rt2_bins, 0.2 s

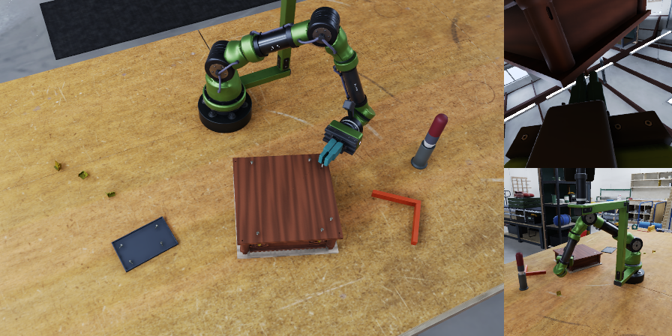R 361 144 121, 50 -86 7, 87 50 3, 6. Camera 943 -341 1097, -53 24 -81, 41 91 1

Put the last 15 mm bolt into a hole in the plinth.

0 129 128 126 128 128 128 255
